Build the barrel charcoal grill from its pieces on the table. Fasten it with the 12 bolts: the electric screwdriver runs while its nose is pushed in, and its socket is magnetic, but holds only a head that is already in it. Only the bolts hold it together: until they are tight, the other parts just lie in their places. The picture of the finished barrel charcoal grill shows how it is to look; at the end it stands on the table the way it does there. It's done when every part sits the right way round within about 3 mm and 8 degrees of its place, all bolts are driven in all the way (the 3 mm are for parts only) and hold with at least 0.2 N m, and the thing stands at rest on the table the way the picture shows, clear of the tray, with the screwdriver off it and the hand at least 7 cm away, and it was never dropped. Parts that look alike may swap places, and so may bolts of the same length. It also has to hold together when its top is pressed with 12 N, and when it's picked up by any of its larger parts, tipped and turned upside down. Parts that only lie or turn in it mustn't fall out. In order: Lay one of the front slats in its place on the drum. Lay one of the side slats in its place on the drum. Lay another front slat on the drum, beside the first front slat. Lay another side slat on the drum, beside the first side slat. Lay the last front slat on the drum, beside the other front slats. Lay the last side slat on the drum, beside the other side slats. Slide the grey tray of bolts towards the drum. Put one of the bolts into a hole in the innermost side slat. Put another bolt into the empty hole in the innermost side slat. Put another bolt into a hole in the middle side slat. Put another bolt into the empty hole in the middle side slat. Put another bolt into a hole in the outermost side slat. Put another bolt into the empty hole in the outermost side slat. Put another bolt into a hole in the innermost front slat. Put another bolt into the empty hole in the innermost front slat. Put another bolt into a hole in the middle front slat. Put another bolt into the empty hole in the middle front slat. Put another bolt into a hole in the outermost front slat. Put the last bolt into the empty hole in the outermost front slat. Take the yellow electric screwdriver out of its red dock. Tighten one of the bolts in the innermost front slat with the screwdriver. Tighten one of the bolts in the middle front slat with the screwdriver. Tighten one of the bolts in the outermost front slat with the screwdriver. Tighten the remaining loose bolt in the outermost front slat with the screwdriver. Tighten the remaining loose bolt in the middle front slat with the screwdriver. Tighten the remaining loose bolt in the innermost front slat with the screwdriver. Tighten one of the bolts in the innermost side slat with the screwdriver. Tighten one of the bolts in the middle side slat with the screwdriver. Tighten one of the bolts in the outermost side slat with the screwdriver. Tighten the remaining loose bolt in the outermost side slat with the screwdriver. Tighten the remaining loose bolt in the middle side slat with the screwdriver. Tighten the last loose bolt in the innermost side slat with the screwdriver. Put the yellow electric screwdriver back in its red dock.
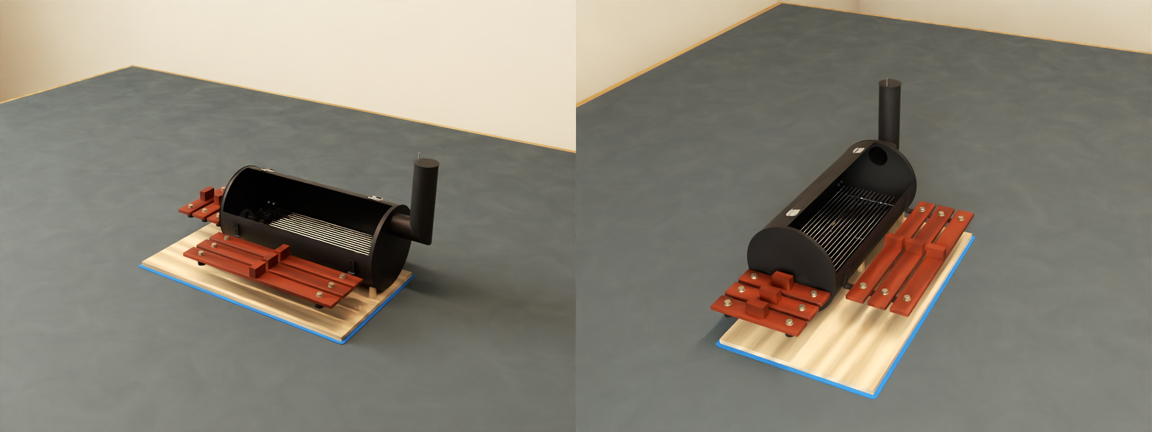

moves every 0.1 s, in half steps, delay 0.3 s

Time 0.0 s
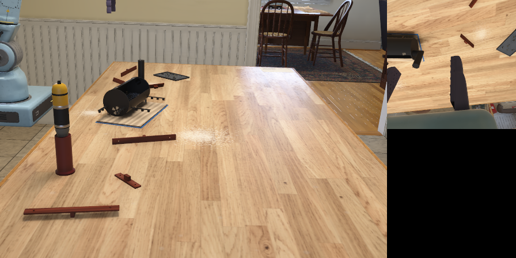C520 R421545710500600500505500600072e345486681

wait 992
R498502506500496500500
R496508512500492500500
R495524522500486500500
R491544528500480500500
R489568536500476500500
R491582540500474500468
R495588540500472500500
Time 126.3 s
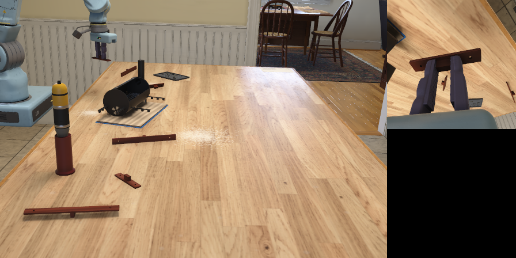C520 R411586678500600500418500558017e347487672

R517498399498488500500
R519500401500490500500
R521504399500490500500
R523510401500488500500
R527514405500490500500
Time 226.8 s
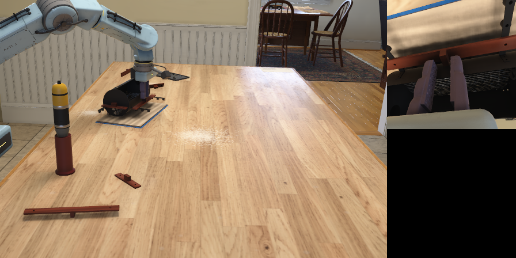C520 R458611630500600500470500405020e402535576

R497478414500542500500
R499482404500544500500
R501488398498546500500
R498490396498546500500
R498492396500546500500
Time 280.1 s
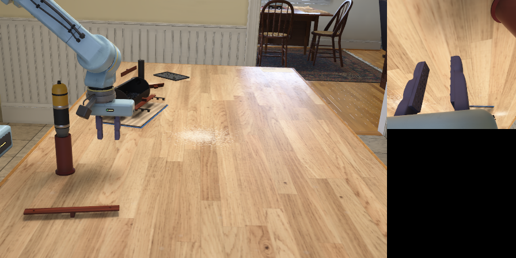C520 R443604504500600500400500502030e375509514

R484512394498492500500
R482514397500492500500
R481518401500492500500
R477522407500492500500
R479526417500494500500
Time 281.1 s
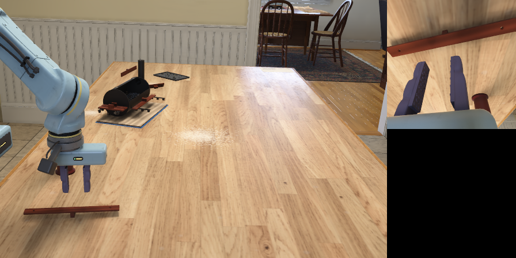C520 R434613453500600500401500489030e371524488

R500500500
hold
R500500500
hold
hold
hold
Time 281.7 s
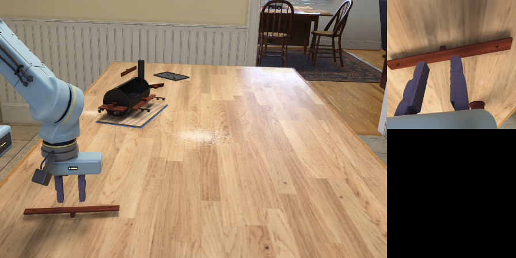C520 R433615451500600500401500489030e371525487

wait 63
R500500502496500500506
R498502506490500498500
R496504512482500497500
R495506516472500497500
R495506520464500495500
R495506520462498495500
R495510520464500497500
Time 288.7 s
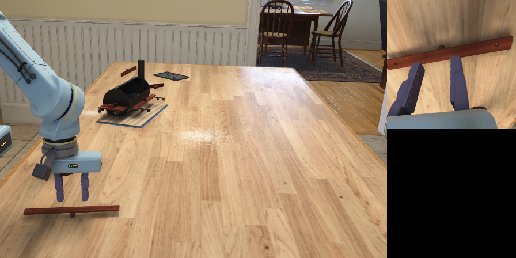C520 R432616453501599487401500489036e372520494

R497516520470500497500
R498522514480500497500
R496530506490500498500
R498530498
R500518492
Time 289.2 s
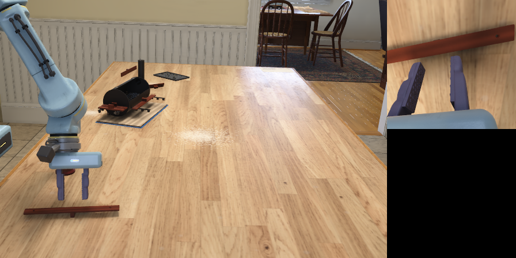C520 R431618458505592460401500489036e378515508

R502506490
R502498490
R502494490
R502492488
R502490488
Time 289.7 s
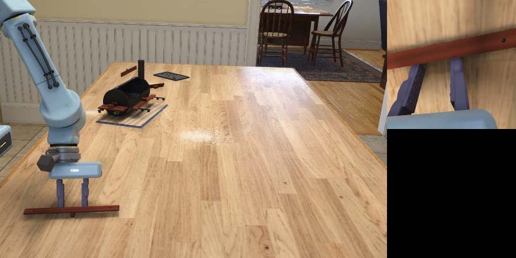C520 R431623457505590458401500489036e383518510

R502490490
R502490492
R502486490
R502482486504500500500
R503480484512500502500
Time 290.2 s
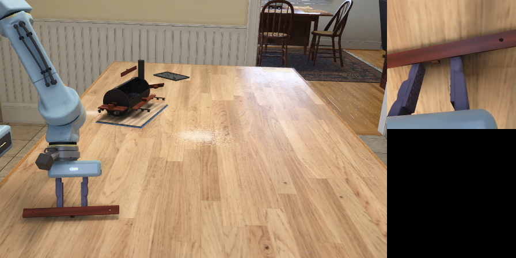C520 R432621454505590458401500489036e381517508

R503482482520500503500
R507488478528500503500
R507492474536500503500
R507494472538500505500
R507496476536500505500
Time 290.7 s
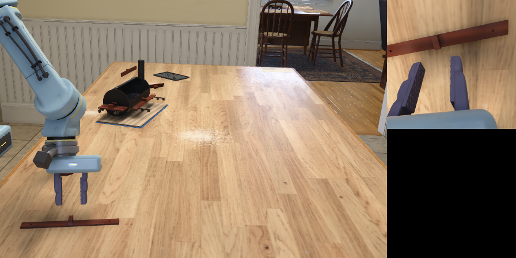C520 R432616450504595468401500489036e376517502

R505498482528500503500
R502498488518500501500
R502498494
R502500500502500500500
hold
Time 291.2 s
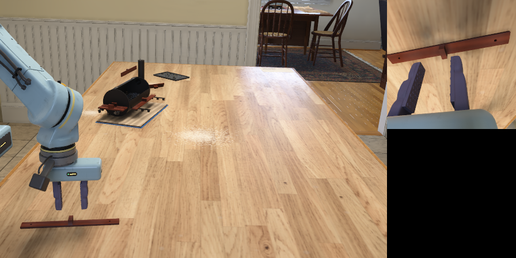C520 R434615443500600499401500489036e372529484

hold
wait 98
R500504500
R504522504
R510546510
R510548512
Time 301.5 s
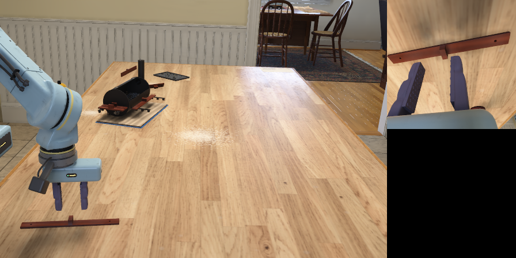C520 R434615443500600500401500489036e372529484

R504528506
hold
hold
hold
hold
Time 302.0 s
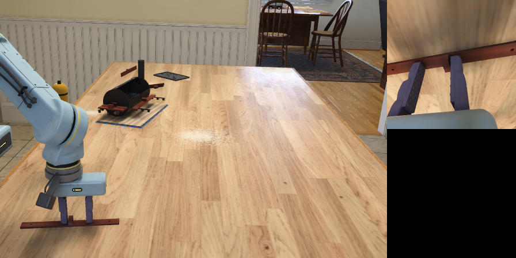C520 R436623445500600500401500489036e375534483

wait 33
R500500500500500500472
hold
hold
hold
hold
R500500500500500500497
hold
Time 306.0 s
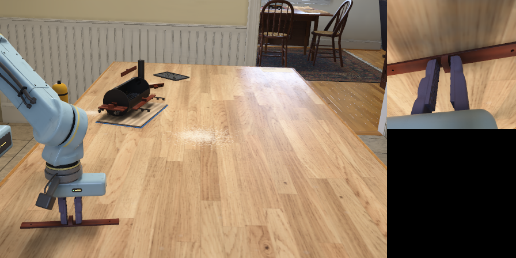C520 R436623445500600500401500489008e375533483

hold
hold
hold
hold
hold
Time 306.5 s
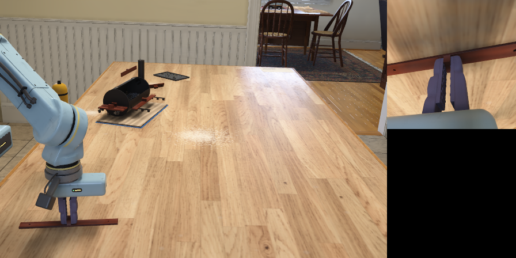C520 R436623445500600500401500489007e375533483

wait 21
R502498500
R502488500
R502482500500502500500
R500484500500508500500
R500490500500518500500
R502488502500532500500
R502484504500544500500
R502480504500554500500
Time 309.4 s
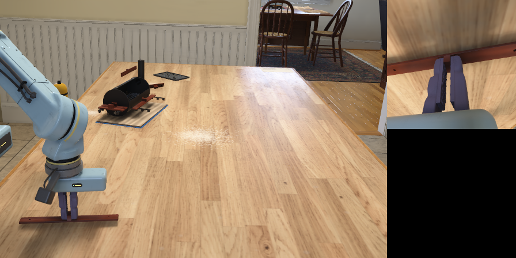C520 R436620445500600500400500493007e375532484

R502478504500562500500
R506476506500562500500
R506478508500562500500
R506478508500562502500
R508476506500562502500
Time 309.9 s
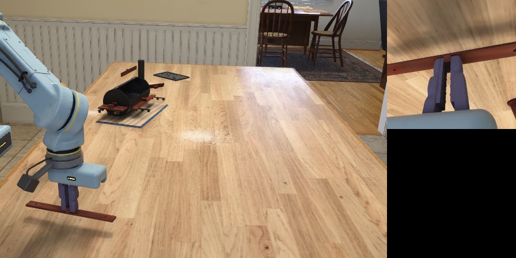C520 R437616446500600500406501535007e376529488

R510476506500562500500
R508478508500562500500
R508480510500562500500
R510480510500562500500
R508478508500562500500
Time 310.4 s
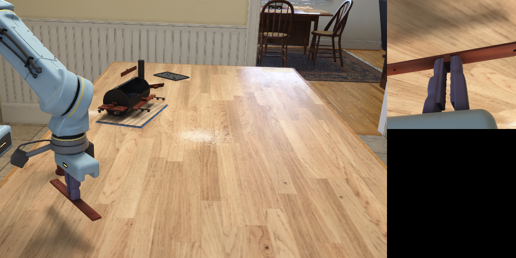C520 R439609448500600500447500585007e380526495

R508480508500562500500
R508480510500564500500
R510480510500562500500
R510480510500562500500
R510480510500562500500
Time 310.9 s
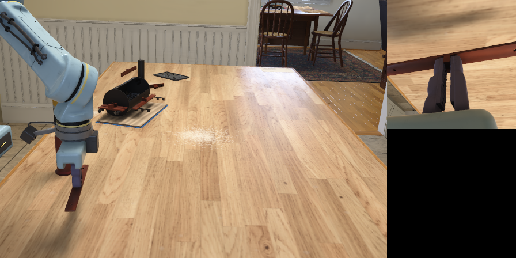C520 R441604450500600500498500600007e382525499

R510480510500562502500
R510480510500562502500
R510480510500562500500
R510480510500564500500
R510480510500564500500
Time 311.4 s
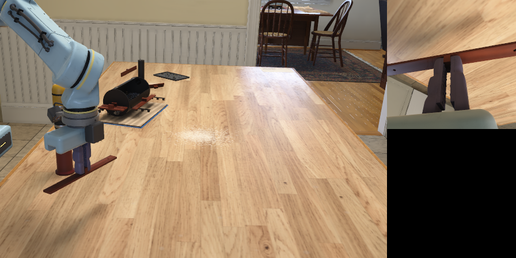C520 R444598453500600500555500583007e386524505

R510482510500562500500
R510480510500562500500
R510482512500560500500
R510482512500562500500
R510480512500562500500
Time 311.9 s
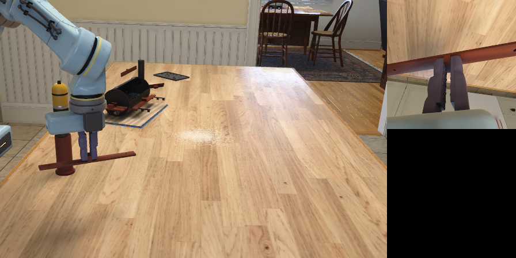C520 R447592455500600500593500537007e389524511

R510480512500562500500
R510480510500564500500
R510480510500562500500
R510482510500560500500
R510484508500554500500
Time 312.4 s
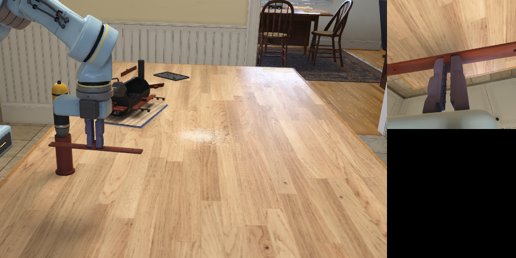C520 R450587459500600500598500478007e392525516

R506488506500544500500
R504492506500530500500
R502494504500518498500
R502498500
hold
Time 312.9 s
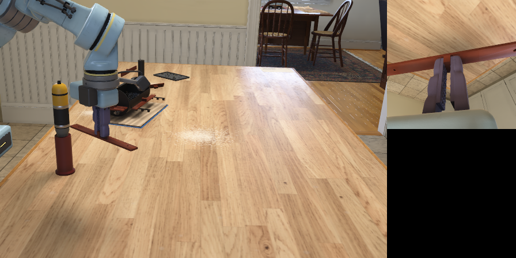C520 R452582461500600500571500430007e395527519

hold
hold
hold
hold
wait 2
B500503500
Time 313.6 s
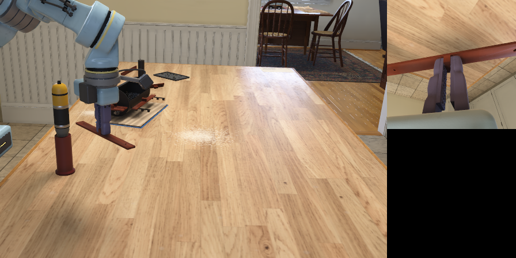C520 R453582461501600500567499426007e395527520

B500509500
B499516500
B499523500
B500529500
B499535500
B498540500
B499545499
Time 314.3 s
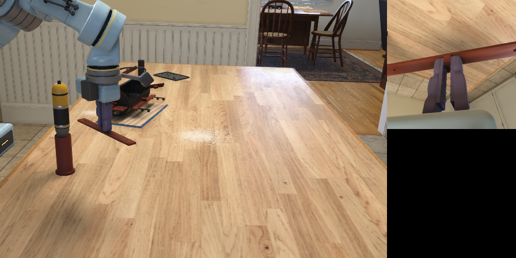C520 R453581468501600500567499426007e395527526

B499549499
B499555500
B499559500
B498561500
B498565499
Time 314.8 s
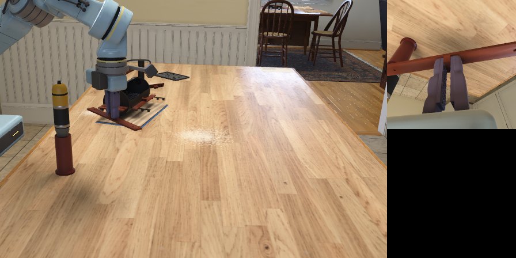C520 R453582493501600500567499426007e396527555

B498566499
B498567500
B498568500
B498569499
B498570499
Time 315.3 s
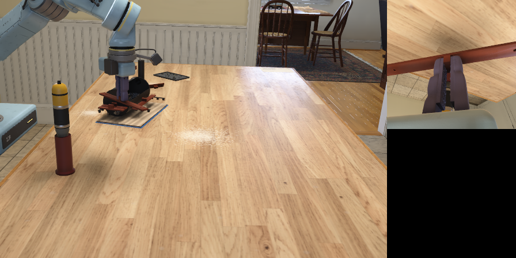C520 R455582525501600500567499426007e397527583

B498569500
B498567500
B498565500
B498563499
B498560499
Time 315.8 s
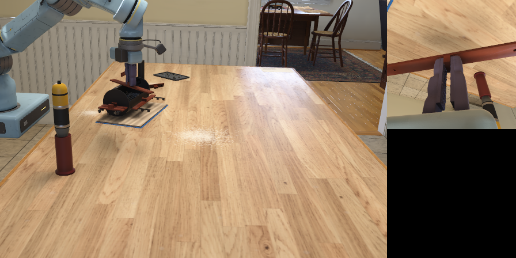C520 R456582563501600500567499426007e399527621

B499557500
B499551500
B498547500
B498542500
B499536500
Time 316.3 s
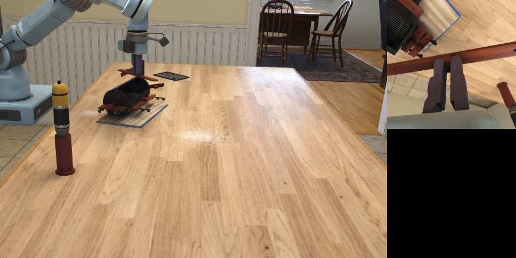C520 R457582600501600500567499426007e400527661

B500531499
B499525499
B499519500
B500512500
B500506500
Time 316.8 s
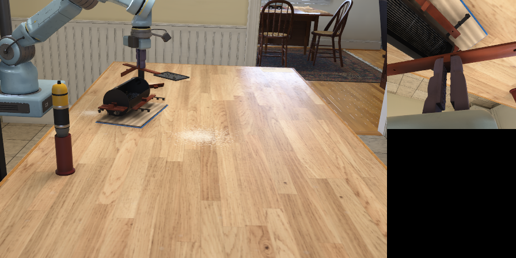C520 R458582619501600500567499426007e401527677

hold
hold
hold
hold
hold
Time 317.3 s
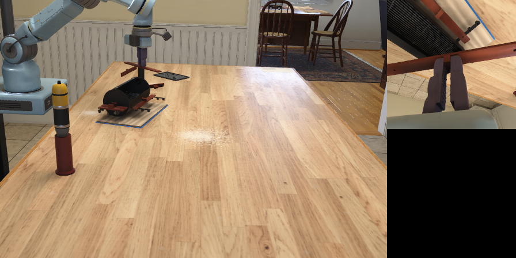C520 R458582624501600500567499425007e401527683

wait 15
R500502500500502500500
R502506502500506500500
R504514502500514500500
R508524506500526500500
R512532508500536500500
R514540508500544500500
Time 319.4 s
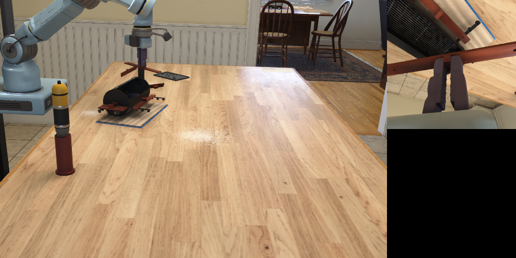C520 R458582625501600500565499424007e401527683

R514546508500550500500
R514550510500552500500
R514552512500554500500
R512552510500554500500
R510550508500552500500
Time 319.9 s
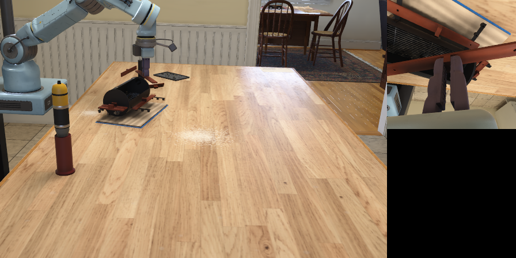C520 R461593627500600500530500404007e407534687

R508544504500546500500
R508536504500538500500
R506526502500528498500
R502516500500516498500
R500506500500506500500
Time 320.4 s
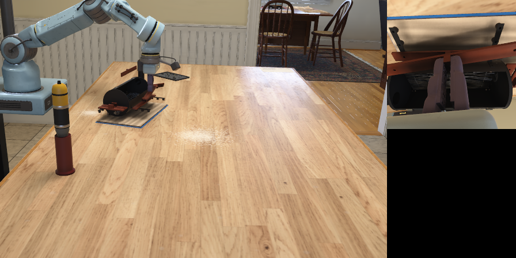C520 R464606629500600500482500402007e413542690

R500502502
hold
hold
hold
hold
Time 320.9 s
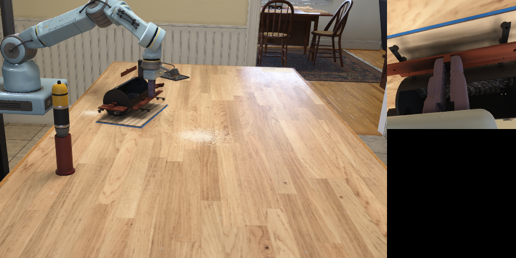C520 R465609629500600500471500404007e413544691

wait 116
R498506500
R494520502
R492530504
R494524502
hold
R500502500
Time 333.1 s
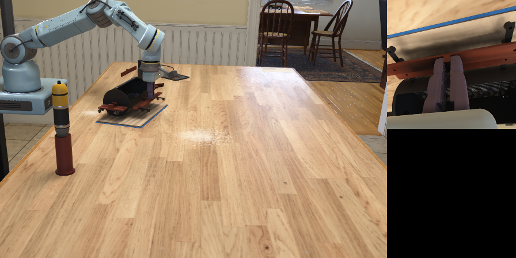C520 R464613629500600500472500404007e414544692

R500500500
hold
hold
hold
R500500500500502500513
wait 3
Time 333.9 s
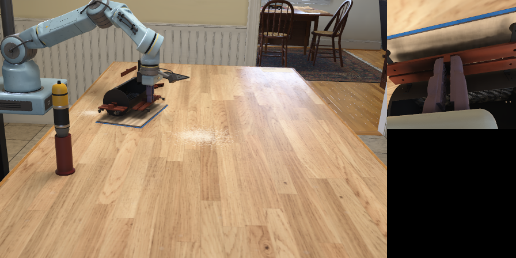C520 R464614629500600500472500404007e414545692

hold
hold
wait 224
R500490496
R498478492
R500474496500494500500
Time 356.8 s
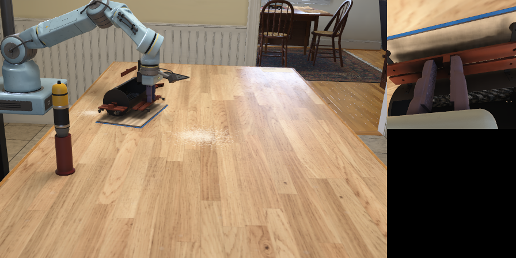C520 R464614629500600500471500404020e414545692

R506476506500486500500
R513468522500474500500
R519454535500462500520
R526446553500450500500
R530448567500442500500
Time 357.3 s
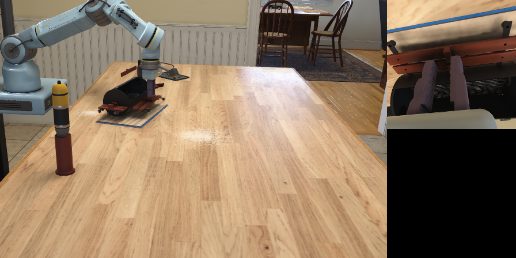C520 R464608630500600500478500402020e413543691

R531452579500438500500
R529456587500436500500
R525466591500438502500
R523470599500436502500
R520480603500436500500
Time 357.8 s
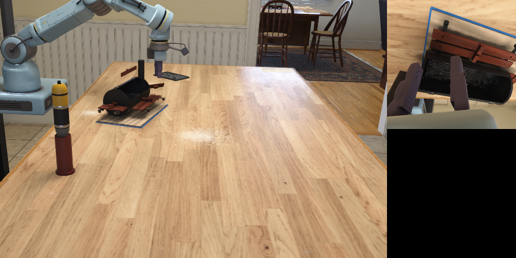C520 R472595647501600500530500405040e410534698

R513490602502438500500
R507500600502438500500
R501506598500438500500
R493516596500438500500
R489524594500438502500
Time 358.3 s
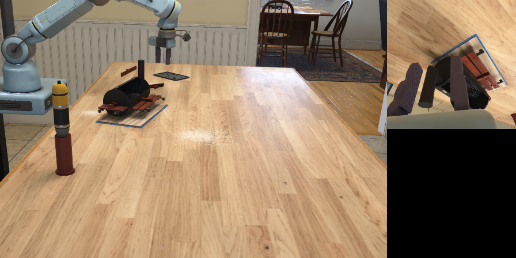C520 R477589677500600500583500444040e405524713

R483534593500436500500
R479544589500436500500
R475552581500438500500
R475558575500438500500
R474558567500442500500
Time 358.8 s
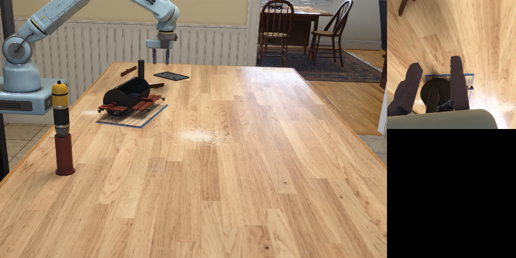C520 R473597703500600500600500502040e399518724

R476556557500450500500
R483546539500462500500
R491530520500476500500
R496516506500488500500
R498506502
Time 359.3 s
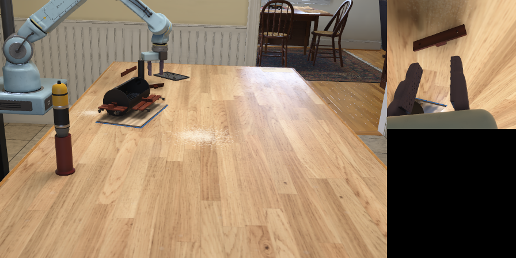C520 R467611719500600500588499547040e398518728

hold
hold
hold
hold
hold
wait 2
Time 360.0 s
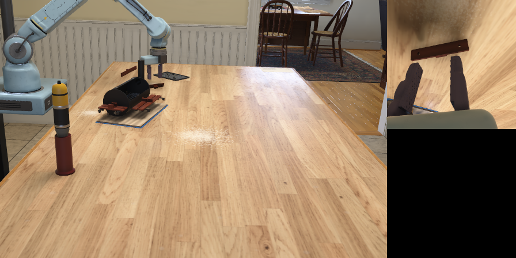C520 R466614720500600500584499554040e399518729

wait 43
R502502494500500500496
R509510482
R513520474500500502500
R511532476
R506532486
R500522498
R494510510
R491504516
